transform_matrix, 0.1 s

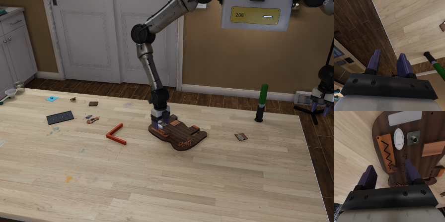R 205 -412 834, 1 1 -100, -83 55 0, 68. L 232 337 1041, 0 0 -100, -52 -85 0, 42. Base. Camera 1527 -66 1780, -82 -19 -53, -23 97 0
right matrix: -0.551 -0.834 0.008 0.205 -0.834 0.551 0.005 -0.412 -0.009 -0.004 -1.000 0.834; gripper: 0.068
left matrix: 0.853 -0.521 0.004 0.232 -0.521 -0.853 -0.003 0.337 0.005 0.000 -1.000 1.041; gripper: 0.042
base: 0.000 0.000 0.000

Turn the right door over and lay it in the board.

right matrix: -0.601 -0.799 0.008 0.183 -0.799 0.601 0.005 -0.416 -0.009 -0.004 -1.000 0.844
left matrix: 0.853 -0.521 0.005 0.232 -0.521 -0.853 -0.003 0.337 0.006 0.000 -1.000 1.041
